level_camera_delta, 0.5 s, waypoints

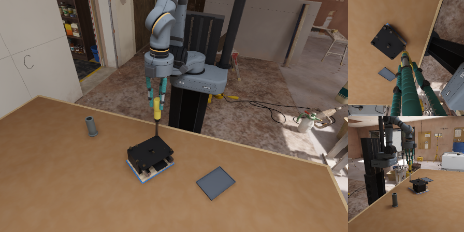R -33 432 609, 0 100 -2, -61 1 80, 34. Base. Camera 704, 5 63 78, 100 -8 0

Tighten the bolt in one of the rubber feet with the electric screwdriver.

R499506500500500500466 B500500500
